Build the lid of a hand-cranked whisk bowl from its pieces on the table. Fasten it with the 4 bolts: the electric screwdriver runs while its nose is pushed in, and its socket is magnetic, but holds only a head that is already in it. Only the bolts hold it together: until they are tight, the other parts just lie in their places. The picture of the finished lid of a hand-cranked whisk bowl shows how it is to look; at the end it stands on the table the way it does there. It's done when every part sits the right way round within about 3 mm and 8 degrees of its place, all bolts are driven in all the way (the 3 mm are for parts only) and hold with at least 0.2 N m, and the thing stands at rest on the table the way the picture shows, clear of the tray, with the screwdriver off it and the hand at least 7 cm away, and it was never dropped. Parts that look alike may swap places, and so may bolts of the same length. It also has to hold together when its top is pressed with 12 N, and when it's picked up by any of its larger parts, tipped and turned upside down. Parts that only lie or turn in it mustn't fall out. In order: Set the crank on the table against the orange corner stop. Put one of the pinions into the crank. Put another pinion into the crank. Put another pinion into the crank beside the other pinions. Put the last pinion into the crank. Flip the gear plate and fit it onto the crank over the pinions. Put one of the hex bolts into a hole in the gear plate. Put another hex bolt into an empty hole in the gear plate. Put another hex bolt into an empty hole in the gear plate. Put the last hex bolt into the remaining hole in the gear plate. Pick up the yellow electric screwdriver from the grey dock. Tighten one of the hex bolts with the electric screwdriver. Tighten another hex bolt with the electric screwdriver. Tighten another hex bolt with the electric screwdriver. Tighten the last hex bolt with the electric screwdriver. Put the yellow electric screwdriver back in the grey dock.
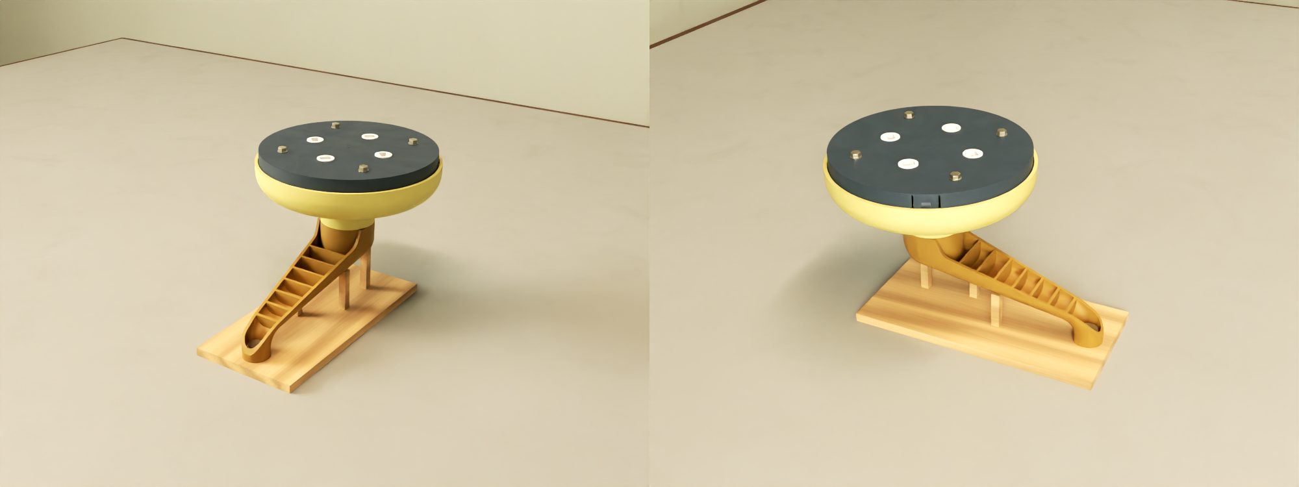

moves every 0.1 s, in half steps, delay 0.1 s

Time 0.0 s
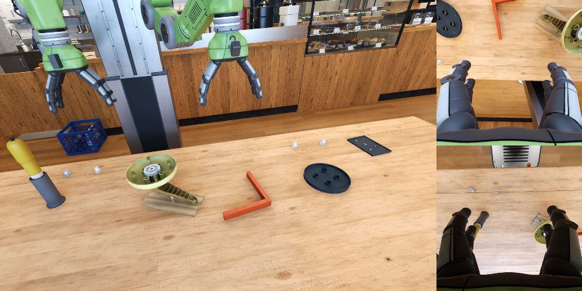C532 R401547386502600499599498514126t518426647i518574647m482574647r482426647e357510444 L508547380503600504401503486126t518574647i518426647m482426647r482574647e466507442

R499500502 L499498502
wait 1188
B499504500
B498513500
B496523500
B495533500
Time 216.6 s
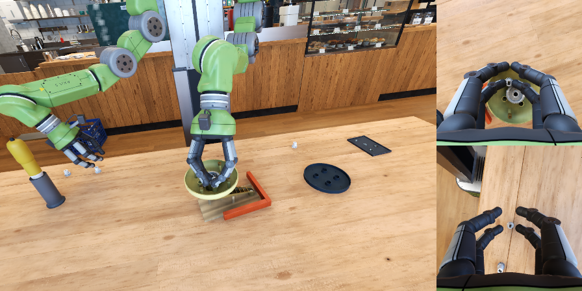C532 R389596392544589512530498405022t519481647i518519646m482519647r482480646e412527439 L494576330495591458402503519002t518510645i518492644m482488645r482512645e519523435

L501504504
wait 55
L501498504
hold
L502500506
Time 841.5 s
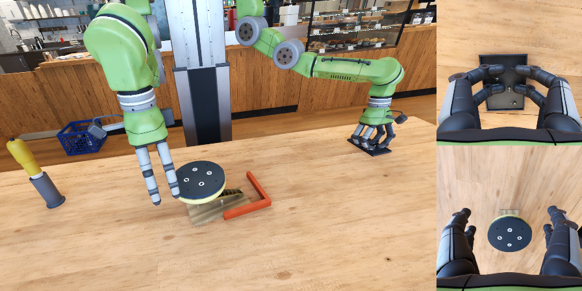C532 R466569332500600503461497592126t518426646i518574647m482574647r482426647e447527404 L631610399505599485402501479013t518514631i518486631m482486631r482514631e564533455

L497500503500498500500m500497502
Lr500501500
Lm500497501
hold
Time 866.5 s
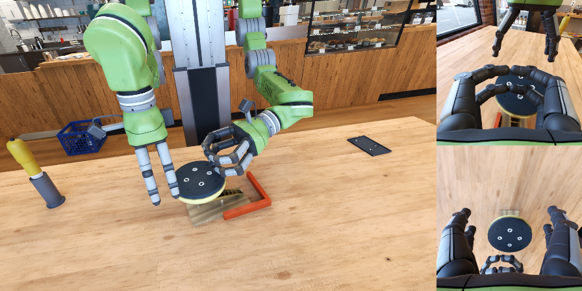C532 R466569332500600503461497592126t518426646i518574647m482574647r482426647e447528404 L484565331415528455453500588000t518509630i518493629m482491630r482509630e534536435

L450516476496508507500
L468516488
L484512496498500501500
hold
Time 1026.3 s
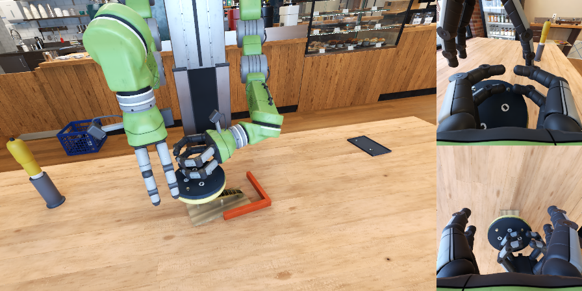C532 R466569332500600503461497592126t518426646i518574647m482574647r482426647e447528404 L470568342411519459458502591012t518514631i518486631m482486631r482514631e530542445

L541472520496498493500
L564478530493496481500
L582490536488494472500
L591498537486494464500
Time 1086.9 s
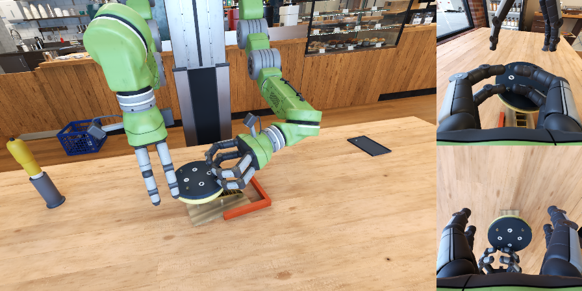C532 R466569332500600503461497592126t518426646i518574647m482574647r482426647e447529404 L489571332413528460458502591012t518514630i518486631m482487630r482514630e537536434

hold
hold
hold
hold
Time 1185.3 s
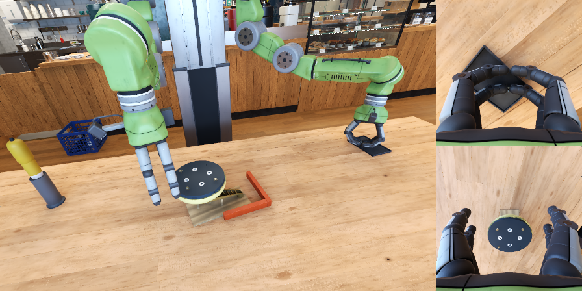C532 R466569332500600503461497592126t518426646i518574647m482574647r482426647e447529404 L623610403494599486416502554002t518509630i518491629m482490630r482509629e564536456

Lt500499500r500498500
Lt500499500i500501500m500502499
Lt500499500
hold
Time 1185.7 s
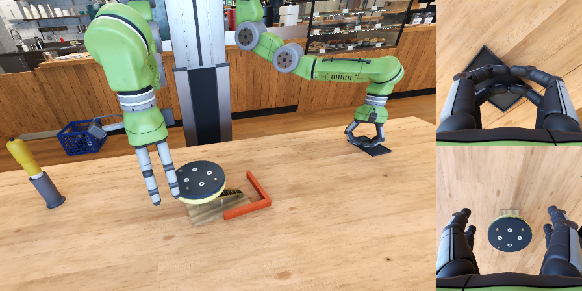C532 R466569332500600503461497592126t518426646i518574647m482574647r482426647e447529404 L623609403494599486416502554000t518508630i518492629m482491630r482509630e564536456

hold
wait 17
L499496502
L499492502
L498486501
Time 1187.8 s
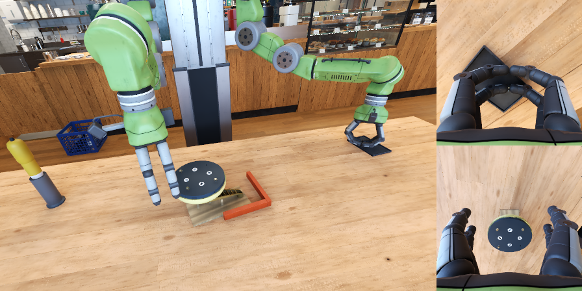C532 R466569332500600503461497592126t518426646i518574647m482574647r482426647e447529404 L623609403494599486416502554000t518508630i518492629m482491630r482509630e564536456

L498484501
L498482501
L499482502
hold
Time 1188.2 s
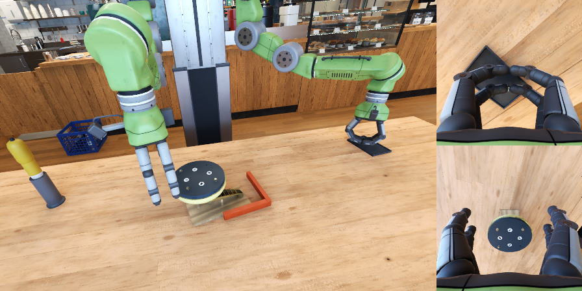C532 R466569332500600503461497592126t518426646i518574647m482574647r482426647e447529404 L623607403494599486416502554000t518508630i518492629m482491630r482509630e564536457

hold
hold
L498498501
hold
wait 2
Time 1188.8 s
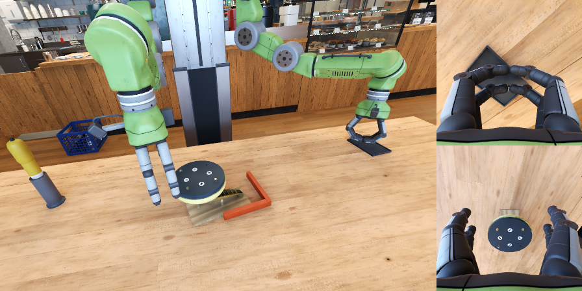C532 R466569332500600503461497592126t518426646i518574647m482574647r482426647e447529404 L623605403494599486416502554000t518508630i518492629m482491630r482509630e564535457

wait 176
L496496501
L476490490494504500500
L451482474486508502500
L429476461480510503500e457518516
L415472453476510504500
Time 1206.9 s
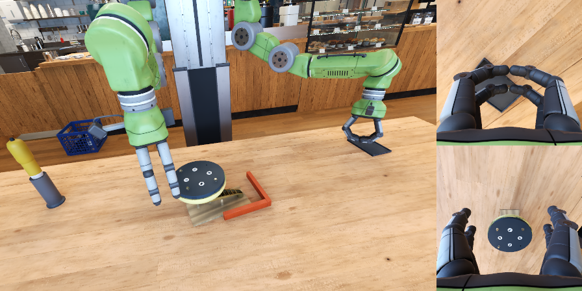C532 R466569332500600503461497592126t518426646i518574647m482574647r482426647e447529404 L616603399493598480418505557000t518508630i518492629m482491630r482509630e560536458

L410472452477512506500
L411470454477512506500
L411472456475512509500
L411474456476512511500
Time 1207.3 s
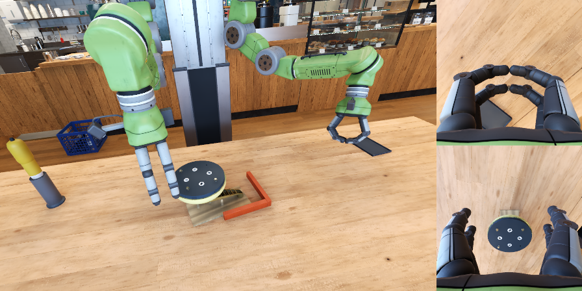C532 R466569332500600503461497592126t518426646i518574647m482574647r482426647e447530404 L594595386486592463423514563000t518508630i518492629m482491630r482509630e547539464

L411476456478512512500
L409476456479512514500
L410474458479512516500
L408474461481514515500
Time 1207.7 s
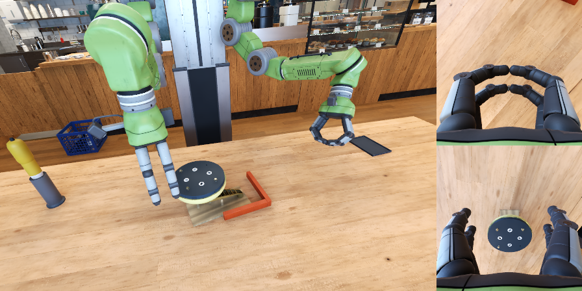C532 R466569332500600503461497592126t518426646i518574647m482574647r482426647e447530404 L574590376474583451428517567000t518508630i518492629m482491630r482509630e541540467

L408472461481514515500
L409472463482514517500
L409470465482512519500
L408468467482512519500
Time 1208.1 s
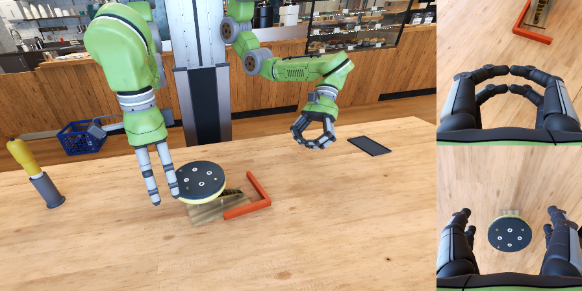C532 R466569332500600503461497592126t518426646i518574647m482574647r482426647e447530404 L553583368460573444432517571000t518508630i518492629m482491630r482509630e537540468

L409466469485514521500
L409464471487516520500
L410462473487516522500
L408464473488514524500
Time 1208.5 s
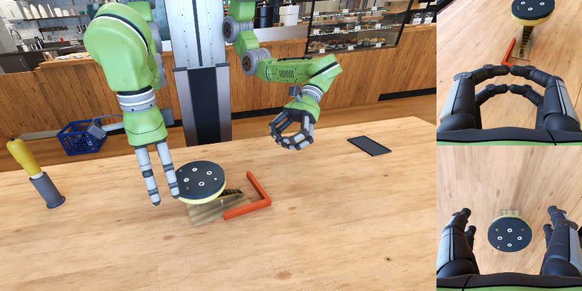C532 R466569332500600503461497592126t518426646i518574647m482574647r482426647e447530404 L535575362446562443437516576000t518508630i518492629m482491630r482509630e536540468

L406466474488516524500
L406468474490518525500
L406472474491518527500
L404482474493518527500
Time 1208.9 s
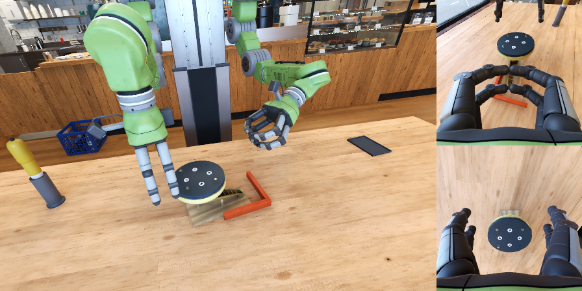C532 R466569332500600503461497592126t518426646i518574647m482574647r482426647e447530404 L512567355428545447445510583000t518508630i518492629m482491630r482509630e535541464

L402490475493518529500
L404496474494518531500
L415506478496516524500
L429514482496512518500
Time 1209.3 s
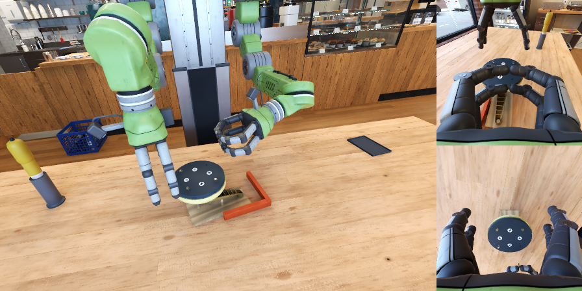C532 R466569332500600503461497592126t518426646i518574647m482574647r482426647e447530404 L491565350414528456455503589000t518508630i518492629m482491630r482509630e535542455

L451516486499508511500
L471516491
L489510497
L496504501
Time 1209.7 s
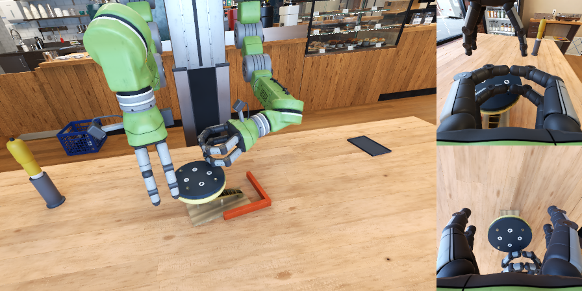C532 R466569332500600503461497592126t518426646i518574647m482574647r482426647e447530404 L483568348412523460459501591000t518508630i518492629m482491630r482509630e534543451

hold
hold
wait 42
L501500502498500501500
L501502504497500503500
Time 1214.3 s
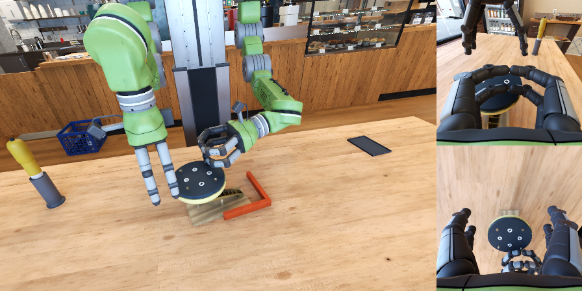C532 R466569332500600503461497592126t518426646i518574647m482574647r482426647e447530404 L483568348412523459459502591000t518508630i518492629m482491630r482509630e534543451

L503506503497500505500
L505506503498500507500
L502504501
L501504502499500502500
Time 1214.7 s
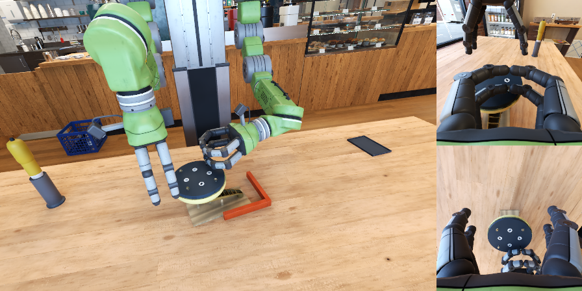C532 R466569332500600503461497592126t518426646i518574647m482574647r482426647e447530404 L484569348411519459458502591000t518508630i518492629m482491630r482509630e534543451

hold
hold
hold
hold
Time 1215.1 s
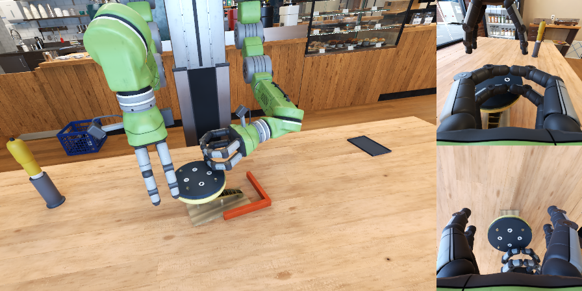C532 R466569332500600503461497592126t518426646i518574647m482574647r482426647e447530404 L484570348411518459458502591000t518508630i518492629m482491630r482509630e534544450

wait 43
L501500504
L501502504
hold
hold
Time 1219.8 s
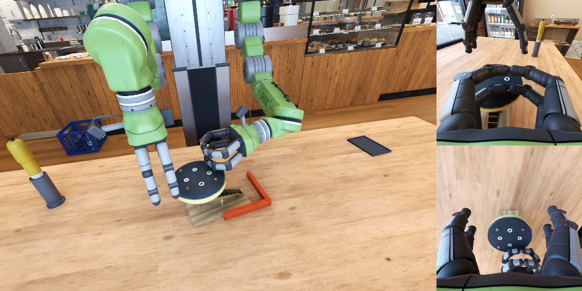C532 R466569332500600503461497592126t518426646i518574647m482574647r482426647e447530404 L484570348411518459458502591000t518508630i518492629m482491630r482509630e534544450

L499500502
hold
hold
Lt500499500i500501500m500502499r500497499
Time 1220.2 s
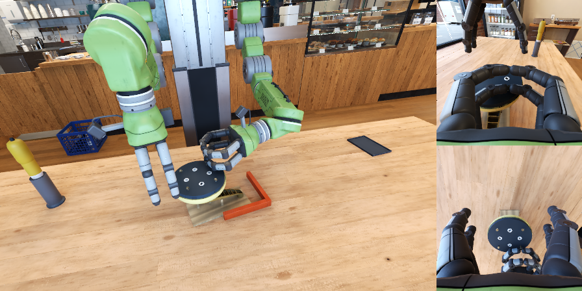C532 R466569332500600503461497592126t518426646i518574647m482574647r482426647e447530404 L484570348411518459458502591000t518507630i518492629m482491630r482509630e534544450

hold
hold
hold
Lr500498499
hold
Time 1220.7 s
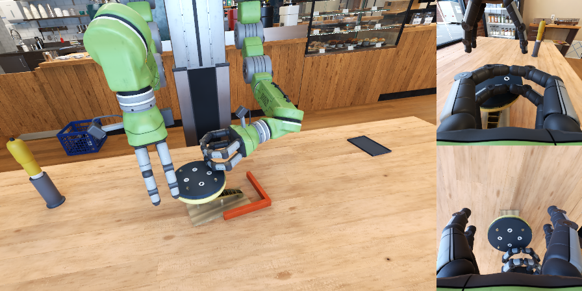C532 R466569332500600503461497592126t518426646i518574647m482574647r482426647e447530404 L484570348411518459458502591000t518507630i518493629m482491630r482508630e534544450

hold
hold
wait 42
L500500500
hold
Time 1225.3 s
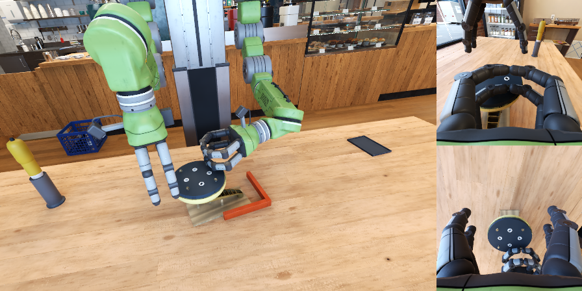C532 R466569332500600503461497592126t518426646i518574647m482574647r482426647e447530404 L484570348411518459458502591000t518507630i518493629m482491630r482508630e534544450

hold
Li500501499m500503499r500497498
hold
Lt500499500r500497499
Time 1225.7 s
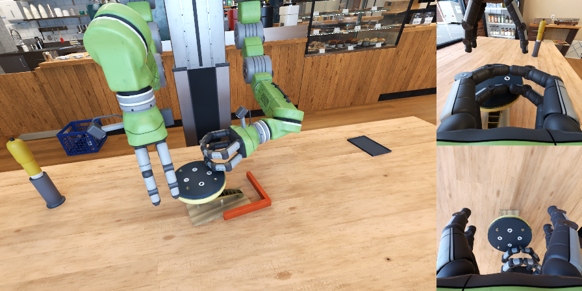C532 R466569332500600503461497592126t518426646i518574647m482574647r482426647e447530404 L484570348411518459458502591000t518507630i518493629m482491630r482508630e534544450

Li500501500
hold
hold
hold
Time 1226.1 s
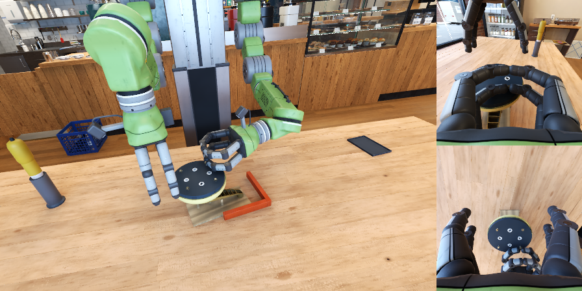C532 R466569332500600503461497592126t518426646i518574647m482574647r482426647e447530404 L484570348411518459458502591000t518506630i518493629m482491630r482508631e534544450

hold
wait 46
Lt500501500i500499500m500501499r500499499
Lt500504501i500496501m500498500r500502500
Lt500507501i500493501m500496500r500505500
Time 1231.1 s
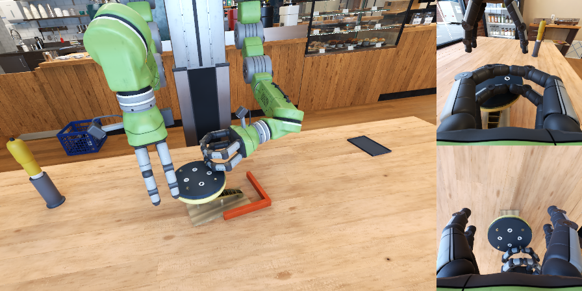C532 R466569332500600503461497592126t518426646i518574647m482574647r482426647e447530404 L484570348411518459458502591000t518506630i518493629m482491630r482508631e534544450

Lm500495500r500506500
Lt500504500m500496501r500504500
hold
hold
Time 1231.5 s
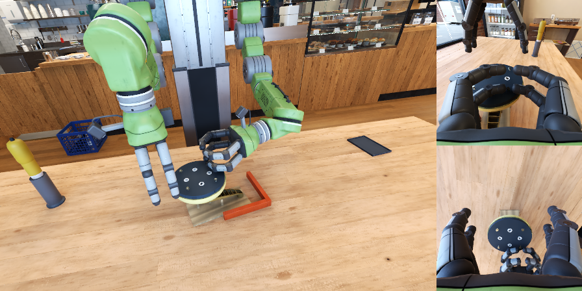C532 R466569332500600503461497592126t518426646i518574647m482574647r482426647e447530404 L484570348411518459458502591011t518513631i518487630m482486630r482514630e534544450

hold
hold
hold
hold
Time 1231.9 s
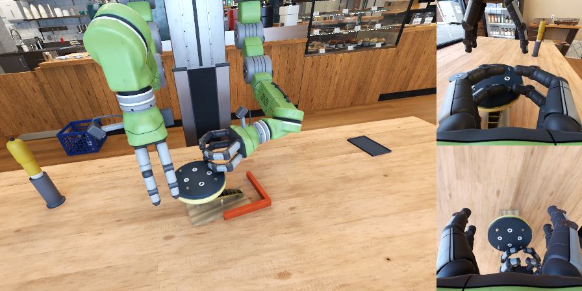C532 R466569332500600503461497592126t518426646i518574647m482574647r482426647e447530404 L484570348411518459458502591012t518514631i518486630m482486631r482514630e534544450

hold
hold
hold
hold
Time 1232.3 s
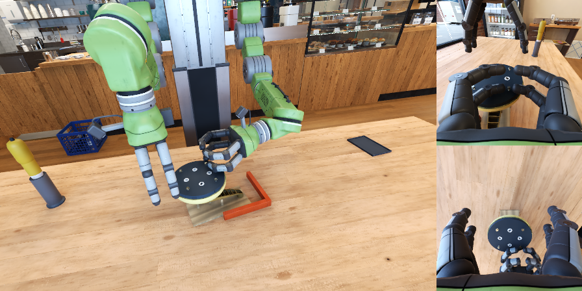C532 R466569332500600503461497592126t518426646i518574647m482574647r482426647e447530404 L484570348411518459458502591012t518514631i518486630m482486631r482514630e534544450

hold
hold
hold
hold
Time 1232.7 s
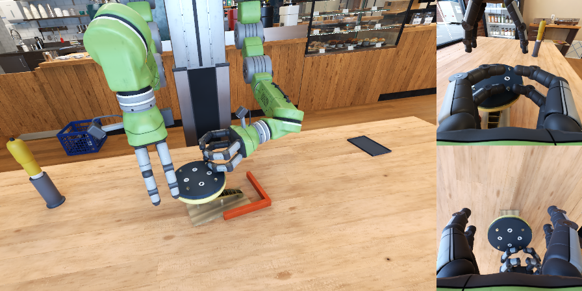C532 R466569332500600503461497592126t518426646i518574647m482574647r482426647e447530404 L484570348411518459458502591012t518514631i518486630m482486631r482514630e534544450

hold
hold
hold
hold
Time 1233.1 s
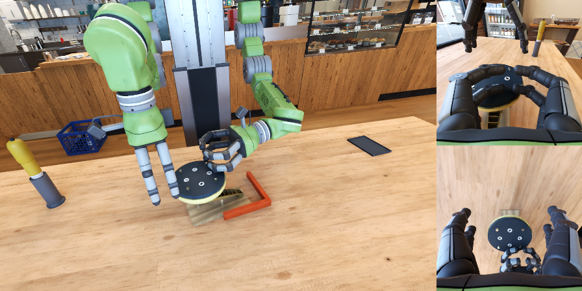C532 R466569332500600503461497592126t518426646i518574647m482574647r482426647e447530404 L484570348411518459458502591012t518514631i518486630m482486631r482514630e534544450

hold
hold
hold
hold
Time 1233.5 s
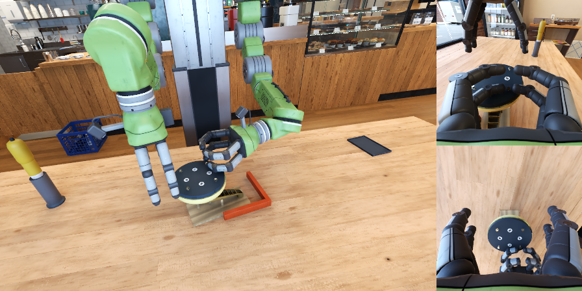C532 R466569332500600503461497592126t518426646i518574647m482574647r482426647e447530404 L484570348411518459458502591012t518514631i518486630m482486631r482514630e534544450

hold
hold
hold
hold
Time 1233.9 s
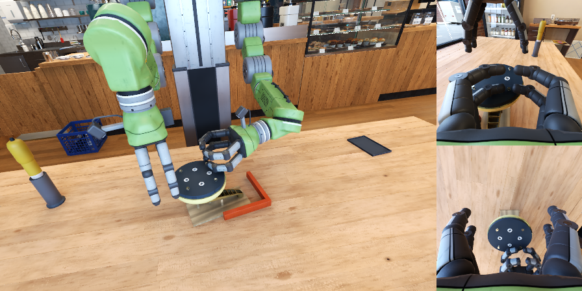C532 R466569332500600503461497592126t518426646i518574647m482574647r482426647e447530404 L484570348411518459458502591012t518514631i518486630m482486631r482514630e534544450

hold
hold
hold
hold
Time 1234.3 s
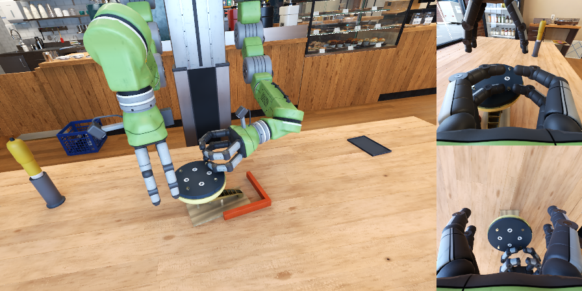C532 R466569332500600503461497592126t518426646i518574647m482574647r482426647e447530404 L484570348411518459458502591012t518514631i518486630m482486631r482514630e534544450

hold
hold
hold
hold
